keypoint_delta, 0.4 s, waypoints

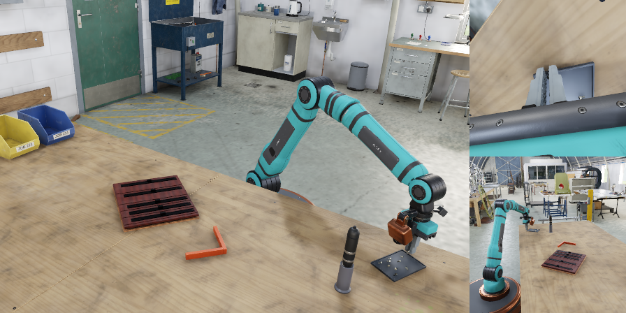R 618 832 1111, 0 100 -1, 50 -1 -87, 7. Base. Camera 858, 2 43 90, 100 -5 0

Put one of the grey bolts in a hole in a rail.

R501504500495499503500499496
